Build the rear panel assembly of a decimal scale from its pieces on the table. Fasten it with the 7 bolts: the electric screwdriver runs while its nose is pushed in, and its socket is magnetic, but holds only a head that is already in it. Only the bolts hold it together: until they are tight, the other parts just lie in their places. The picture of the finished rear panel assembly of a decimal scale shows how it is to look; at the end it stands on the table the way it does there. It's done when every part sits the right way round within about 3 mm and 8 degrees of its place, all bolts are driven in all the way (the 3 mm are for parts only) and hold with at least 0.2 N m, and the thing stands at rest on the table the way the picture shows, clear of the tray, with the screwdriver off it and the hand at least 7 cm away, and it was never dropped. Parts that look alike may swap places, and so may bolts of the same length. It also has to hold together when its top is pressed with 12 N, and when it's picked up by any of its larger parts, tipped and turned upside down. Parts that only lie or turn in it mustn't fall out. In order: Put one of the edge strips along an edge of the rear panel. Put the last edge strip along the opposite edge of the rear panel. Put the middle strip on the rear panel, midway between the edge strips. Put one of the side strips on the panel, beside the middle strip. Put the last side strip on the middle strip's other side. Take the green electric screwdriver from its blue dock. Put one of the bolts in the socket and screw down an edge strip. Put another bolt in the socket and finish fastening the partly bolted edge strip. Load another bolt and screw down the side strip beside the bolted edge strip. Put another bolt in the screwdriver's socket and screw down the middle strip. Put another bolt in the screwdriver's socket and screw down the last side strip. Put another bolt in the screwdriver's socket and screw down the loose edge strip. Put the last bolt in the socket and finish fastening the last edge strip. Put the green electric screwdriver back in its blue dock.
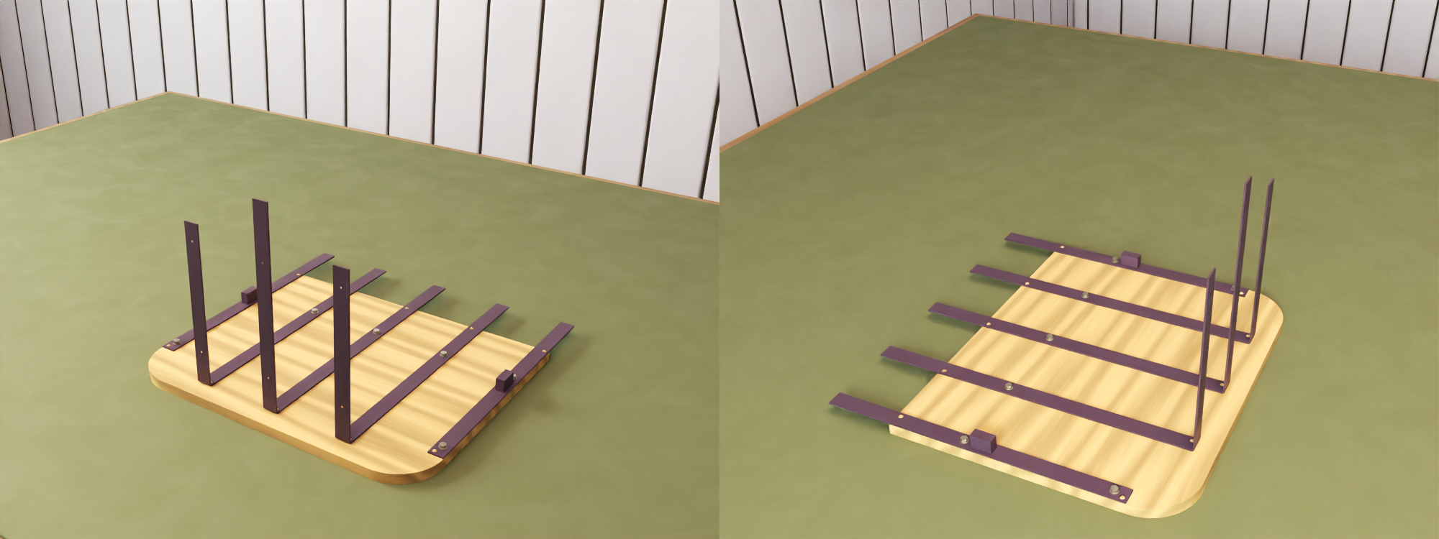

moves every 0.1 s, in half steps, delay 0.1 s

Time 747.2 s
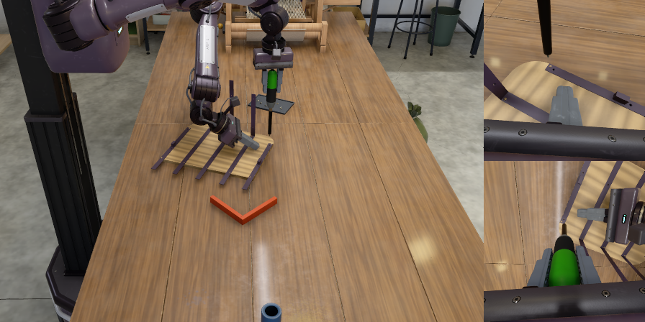C534 R524675594500600500400500492030e473582544 L514720586579561504506500400000e474625643

R498512500
R498504500
hold
hold
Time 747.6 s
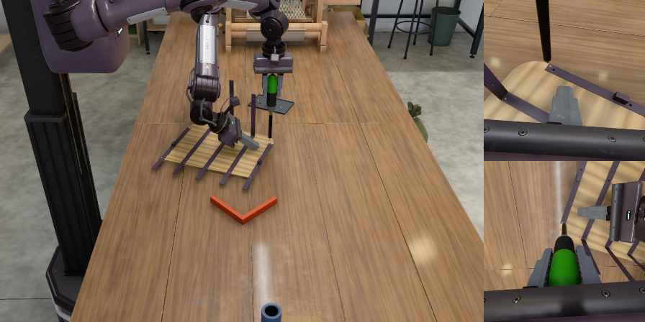C534 R525678594500600500400500494030e474584544 L514720586579561504506500400000e474625643

hold
hold
hold
hold
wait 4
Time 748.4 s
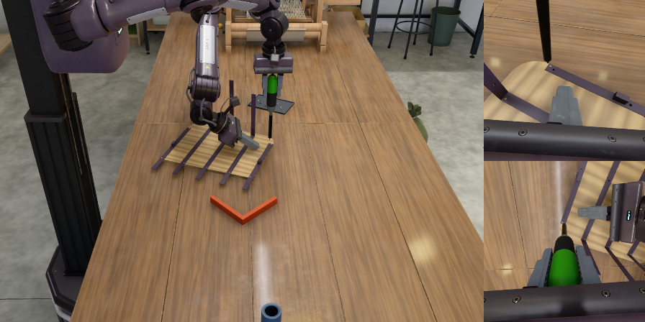C534 R525678594500600500400500494030e474584544 L514720586579561504506500400000e474625643

hold
hold
hold
hold
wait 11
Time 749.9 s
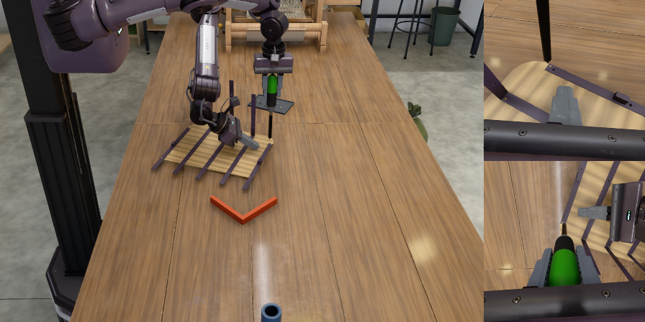C534 R525678594500600500400500494030e474584544 L514720586579561504506500400000e474625643

hold
hold
hold
hold
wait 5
